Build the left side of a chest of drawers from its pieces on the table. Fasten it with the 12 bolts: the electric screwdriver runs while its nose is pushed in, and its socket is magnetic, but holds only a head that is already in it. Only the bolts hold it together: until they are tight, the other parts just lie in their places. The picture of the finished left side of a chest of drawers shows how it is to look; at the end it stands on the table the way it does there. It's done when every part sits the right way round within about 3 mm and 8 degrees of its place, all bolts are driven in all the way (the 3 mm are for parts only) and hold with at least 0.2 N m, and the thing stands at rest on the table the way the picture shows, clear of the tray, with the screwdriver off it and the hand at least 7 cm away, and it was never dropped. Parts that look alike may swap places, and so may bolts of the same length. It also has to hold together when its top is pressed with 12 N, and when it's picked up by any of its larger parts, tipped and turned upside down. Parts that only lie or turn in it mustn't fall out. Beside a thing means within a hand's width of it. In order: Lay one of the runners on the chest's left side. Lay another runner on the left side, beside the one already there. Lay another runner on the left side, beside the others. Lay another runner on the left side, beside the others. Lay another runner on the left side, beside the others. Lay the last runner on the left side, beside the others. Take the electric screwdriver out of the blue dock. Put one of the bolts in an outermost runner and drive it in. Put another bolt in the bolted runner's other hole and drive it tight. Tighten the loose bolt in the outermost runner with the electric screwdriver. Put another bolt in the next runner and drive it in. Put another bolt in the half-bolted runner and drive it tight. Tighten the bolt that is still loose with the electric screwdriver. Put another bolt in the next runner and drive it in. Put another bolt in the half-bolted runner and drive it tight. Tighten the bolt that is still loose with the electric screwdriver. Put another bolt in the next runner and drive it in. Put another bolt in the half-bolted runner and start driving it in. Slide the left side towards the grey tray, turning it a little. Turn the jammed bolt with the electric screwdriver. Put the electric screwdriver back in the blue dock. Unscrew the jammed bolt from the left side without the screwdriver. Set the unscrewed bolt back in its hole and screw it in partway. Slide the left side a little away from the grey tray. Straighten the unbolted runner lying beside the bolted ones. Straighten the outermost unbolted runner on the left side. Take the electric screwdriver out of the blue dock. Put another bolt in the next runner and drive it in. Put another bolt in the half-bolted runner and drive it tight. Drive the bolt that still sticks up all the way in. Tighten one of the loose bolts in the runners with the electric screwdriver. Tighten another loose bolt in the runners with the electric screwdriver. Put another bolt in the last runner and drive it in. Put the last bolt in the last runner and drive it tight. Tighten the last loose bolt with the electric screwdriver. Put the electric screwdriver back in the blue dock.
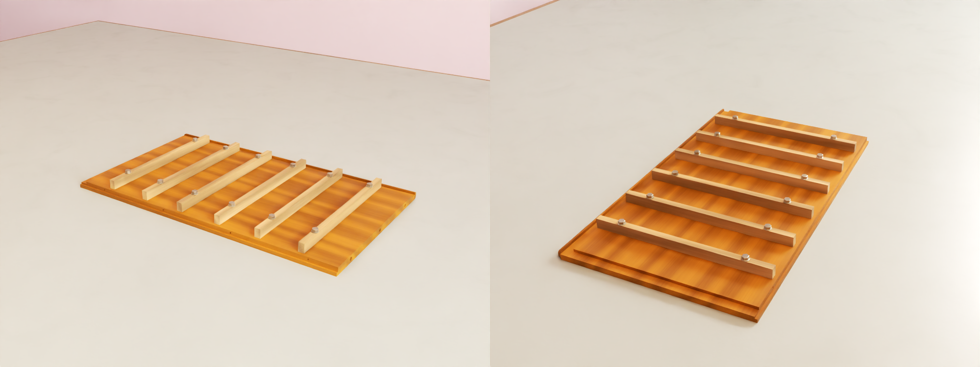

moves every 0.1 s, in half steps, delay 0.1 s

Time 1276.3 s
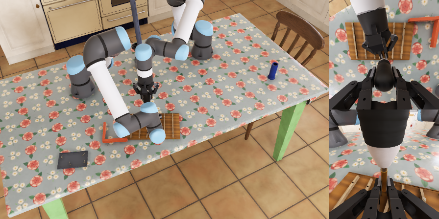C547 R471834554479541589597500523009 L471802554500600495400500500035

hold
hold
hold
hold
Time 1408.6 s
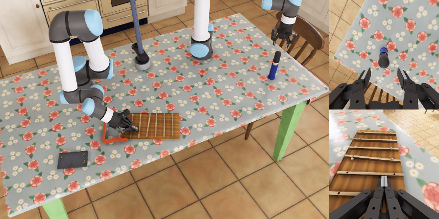C547 R454841532577564500501499400000 L664786640498600495411500546061

hold
hold
hold
hold
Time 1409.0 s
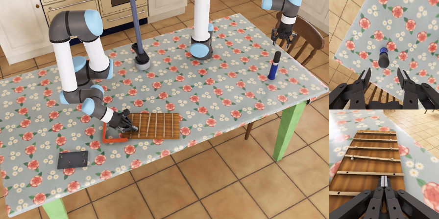C547 R454841532577564500501499400000 L664786640498600495411500546061

hold
hold
hold
hold
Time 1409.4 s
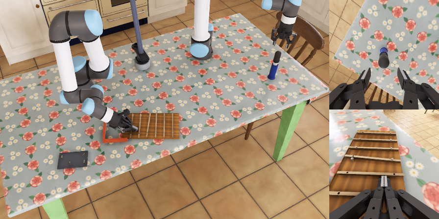C547 R454841532577564500501499400000 L664786640498600495411500546061

hold
hold
hold
hold
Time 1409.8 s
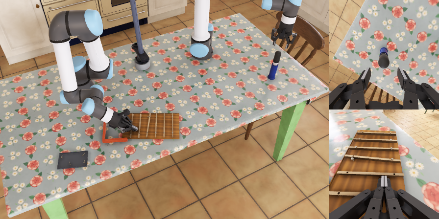C547 R454841532577564500501499400000 L664786640498600495411500546061

hold
hold
hold
hold
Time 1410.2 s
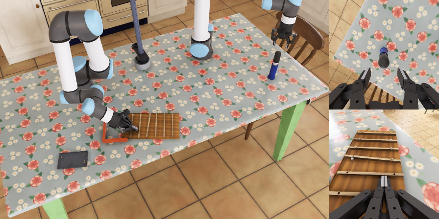C547 R454841532577564500501499400000 L664786640498600495411500546061

hold
hold
hold
hold
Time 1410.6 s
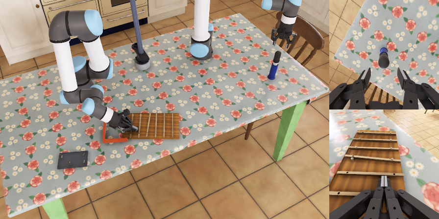C547 R454841532577564500501499400000 L664786640498600495411500546061

hold
R502506501
R502496501
R501482503
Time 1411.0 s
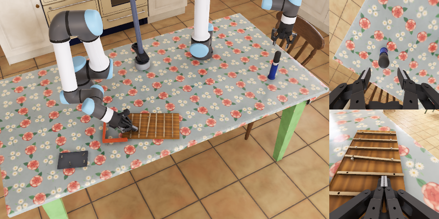C547 R454841532577564500501499400000 L664786640498600495411500546061

R505468504500486504500
R506462507500468509500
R507466510498450514500
R505474513495438517500
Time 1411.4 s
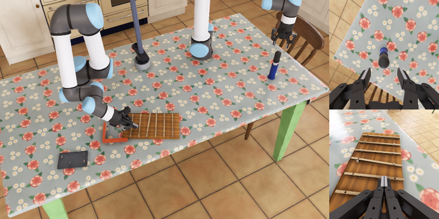C547 R455835533574567509512500401000 L664786640498600495411500546061

R504480515494432519500
R505482513492430518500
R507486514490432518500
R507490514486432516500
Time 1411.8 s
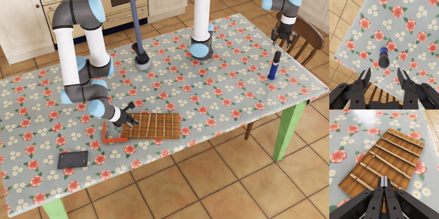C547 R456831536554576536557499418000 L664786640498600495411500546061

R506492511485430513500
R507494510484430511500
R507496510483432510500
R507496510482432507500
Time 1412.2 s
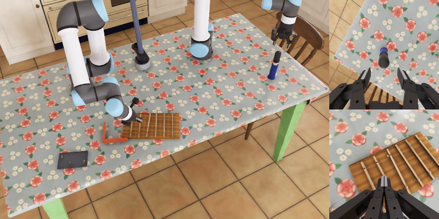C547 R458829538524585547590499456000 L664786640498600495411500546061

R507498510482432505500
R509500510481432503500
R509500508481434498500
R509498508482434496500
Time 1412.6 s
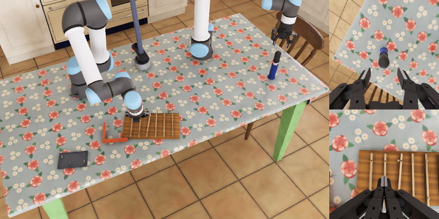C547 R460829541498592540600499507000 L664786640498600495411500546061

R509500508483434495500
R511502509482434492500
R513502510482434490500
R513502510486434487500
